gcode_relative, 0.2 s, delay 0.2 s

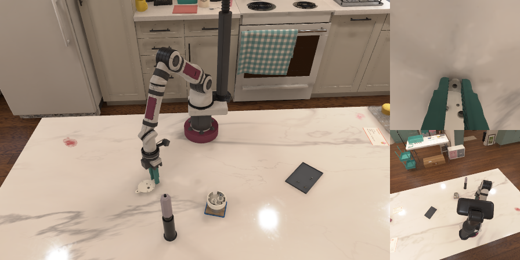R 314 -208 19, 1 0 -100, 75 66 1, 16. Camera 1133 -48 964, -77 1 -64, 3 100 -2

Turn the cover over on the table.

G91 G1 X4.0 Y-4.3 Z6.0 A0.0 B0.0 C-9.9 S0.0
